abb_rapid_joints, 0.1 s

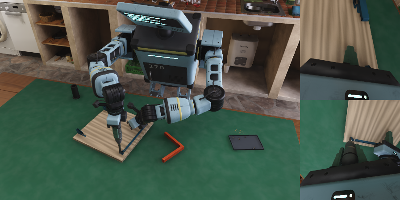R joints 126 8 -88 52 -90 96 -57, 651 -88 157, 0 -3 -100, -98 -18 0, 35. L joints 108 13 -92 81 -65 59 -64, 461 -97 29, -33 -58 -74, -86 50 -1, 0. Torso joints 339. Base. Camera 1317 261 889, -76 -23 -60, -27 96 -1
T_ROB_R: MoveAbsJ [126.1,8.4,-87.8,51.6,-89.7,95.8,-56.8], vmax, fine, tool0;
T_ROB_R: g_MoveTo 34.8;
T_ROB_L: MoveAbsJ [107.8,13.0,-92.4,81.1,-65.3,58.8,-63.8], vmax, fine, tool0;
T_ROB_L: g_MoveTo 0.0;
Set_torso [339.2];
Set_base [0.0,0.0,0.0];

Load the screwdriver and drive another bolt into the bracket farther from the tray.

T_ROB_R: MoveAbsJ [126.1,8.1,-87.8,51.2,-89.9,95.7,-57.0], vmax, fine, tool0;
T_ROB_R: g_MoveTo 25.2;
T_ROB_L: MoveAbsJ [107.6,12.7,-92.6,80.9,-65.7,58.6,-63.9], vmax, fine, tool0;
T_ROB_L: g_MoveTo 0.5;
